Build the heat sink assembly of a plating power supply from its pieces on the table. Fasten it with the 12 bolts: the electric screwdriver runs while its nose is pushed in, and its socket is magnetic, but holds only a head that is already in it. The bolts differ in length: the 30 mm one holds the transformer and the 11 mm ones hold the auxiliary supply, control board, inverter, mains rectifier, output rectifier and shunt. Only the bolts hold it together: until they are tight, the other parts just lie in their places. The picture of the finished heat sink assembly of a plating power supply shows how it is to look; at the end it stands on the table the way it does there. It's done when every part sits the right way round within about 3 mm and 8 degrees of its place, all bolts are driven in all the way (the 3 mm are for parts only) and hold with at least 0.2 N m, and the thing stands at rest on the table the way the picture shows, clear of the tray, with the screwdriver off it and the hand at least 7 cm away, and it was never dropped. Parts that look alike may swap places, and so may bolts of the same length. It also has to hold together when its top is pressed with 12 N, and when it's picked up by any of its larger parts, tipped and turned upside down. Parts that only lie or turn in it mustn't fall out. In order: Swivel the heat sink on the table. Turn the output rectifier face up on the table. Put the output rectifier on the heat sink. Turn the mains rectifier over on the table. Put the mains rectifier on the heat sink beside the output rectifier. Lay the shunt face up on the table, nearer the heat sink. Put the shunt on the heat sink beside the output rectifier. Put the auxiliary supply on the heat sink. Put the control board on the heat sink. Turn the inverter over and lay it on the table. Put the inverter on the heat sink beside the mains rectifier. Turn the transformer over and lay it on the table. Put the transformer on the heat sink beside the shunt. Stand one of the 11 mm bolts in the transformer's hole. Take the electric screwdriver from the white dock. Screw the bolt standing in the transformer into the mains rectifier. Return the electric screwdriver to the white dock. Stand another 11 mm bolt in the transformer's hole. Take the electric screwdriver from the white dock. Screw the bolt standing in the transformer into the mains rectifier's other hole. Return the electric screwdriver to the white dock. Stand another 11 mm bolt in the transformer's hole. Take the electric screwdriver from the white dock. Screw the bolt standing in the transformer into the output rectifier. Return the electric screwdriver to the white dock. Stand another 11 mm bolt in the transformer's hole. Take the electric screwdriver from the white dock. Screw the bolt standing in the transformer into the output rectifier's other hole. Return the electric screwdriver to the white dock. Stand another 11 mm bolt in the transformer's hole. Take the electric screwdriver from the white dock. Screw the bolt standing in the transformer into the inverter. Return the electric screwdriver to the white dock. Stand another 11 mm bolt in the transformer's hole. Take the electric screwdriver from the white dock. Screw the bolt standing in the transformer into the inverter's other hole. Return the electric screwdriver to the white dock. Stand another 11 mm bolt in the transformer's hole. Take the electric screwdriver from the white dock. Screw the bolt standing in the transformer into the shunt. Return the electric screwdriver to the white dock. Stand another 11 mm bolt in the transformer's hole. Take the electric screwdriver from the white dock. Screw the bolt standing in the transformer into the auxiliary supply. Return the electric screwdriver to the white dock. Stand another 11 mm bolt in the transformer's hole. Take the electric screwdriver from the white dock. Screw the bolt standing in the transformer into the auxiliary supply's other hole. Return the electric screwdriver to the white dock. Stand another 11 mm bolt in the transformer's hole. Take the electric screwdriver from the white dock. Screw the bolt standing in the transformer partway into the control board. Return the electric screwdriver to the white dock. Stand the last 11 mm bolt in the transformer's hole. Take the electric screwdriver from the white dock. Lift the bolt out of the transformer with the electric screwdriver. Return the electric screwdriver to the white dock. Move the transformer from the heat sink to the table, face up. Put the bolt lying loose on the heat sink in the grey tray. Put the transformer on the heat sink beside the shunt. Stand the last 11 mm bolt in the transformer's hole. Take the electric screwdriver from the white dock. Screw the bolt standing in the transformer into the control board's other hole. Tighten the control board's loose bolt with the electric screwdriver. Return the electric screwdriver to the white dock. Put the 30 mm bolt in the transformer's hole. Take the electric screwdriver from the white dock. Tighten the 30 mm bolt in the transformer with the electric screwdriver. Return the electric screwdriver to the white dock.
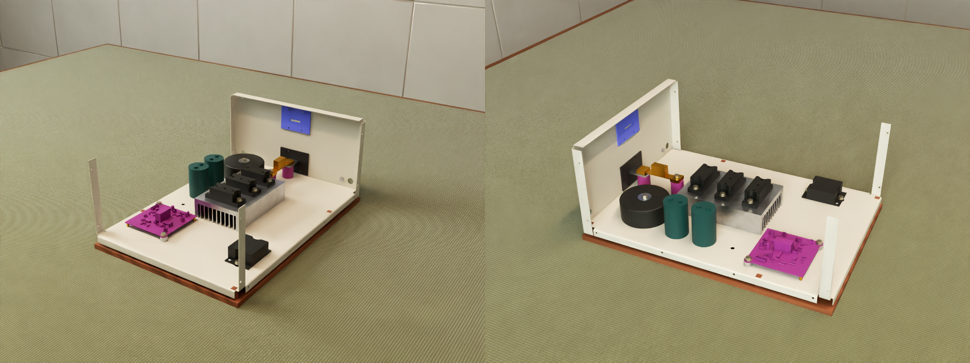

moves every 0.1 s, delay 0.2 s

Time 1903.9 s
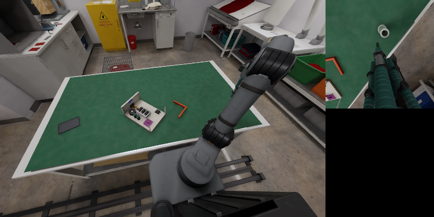C553 R622628374500600500600500495030e582547329

R511529500
R503530500
R499531501
R498531501
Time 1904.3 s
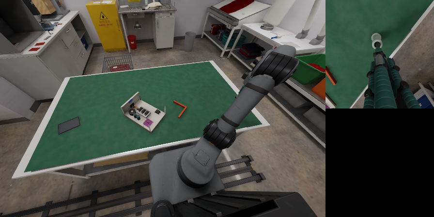C553 R631640374500600501600500495030e591551332

R498528501
R498522500
R499515500
R499510500
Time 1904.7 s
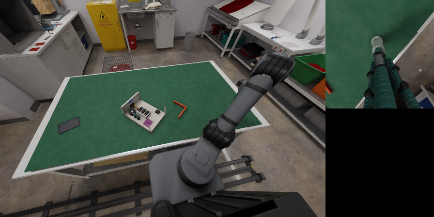C553 R631654374501600501600499495030e593554335

R499506499
R500503500
hold
hold
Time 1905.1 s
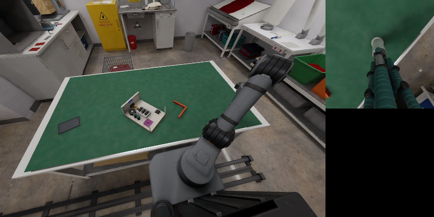C553 R630658374501600501600499495030e594555336

hold
hold
hold
R501501501500500500528
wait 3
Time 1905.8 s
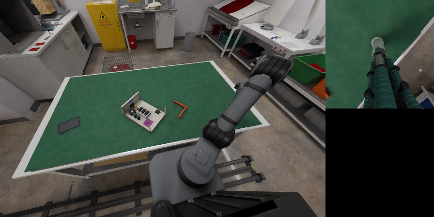C553 R631658374501600500600499495031e595556337

hold
hold
hold
hold
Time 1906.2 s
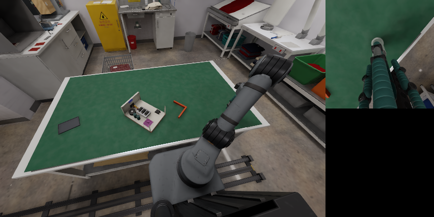C553 R631658374501600500600499495058e595556336

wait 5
R500499500
R500496500
R500490500
R500482500
R500473500
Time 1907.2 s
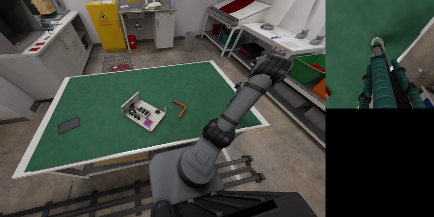C553 R630657374501600500600499495058e594556336

R500466500
R500461500500500500500
R500462500
R500466500
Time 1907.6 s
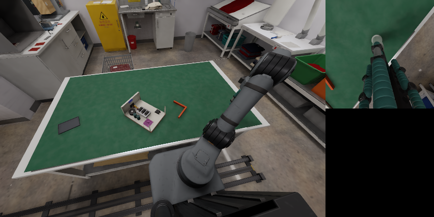C553 R631644374501600501600499495058e592552333

R500474500
R499483500
R500490501
hold
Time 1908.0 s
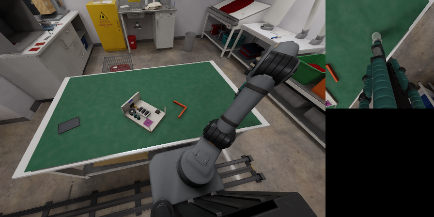C553 R631631374501600501600499495058e590550331

R500500500
hold
hold
hold
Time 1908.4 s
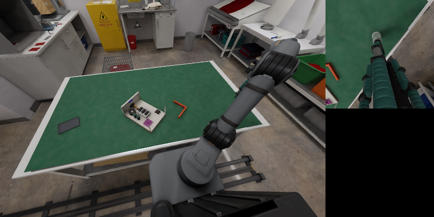C553 R630629374501600501600499495058e590550331

hold
hold
hold
hold
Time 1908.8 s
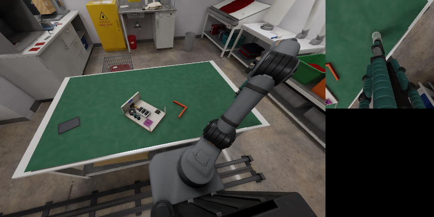C553 R630629374501600501600499495058e590550331

hold
hold
hold
hold
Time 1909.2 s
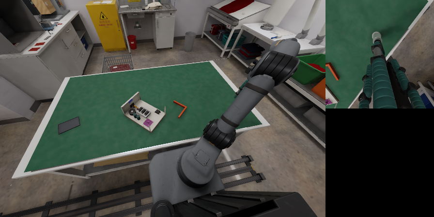C553 R630629374501600501600499495058e590550331

done
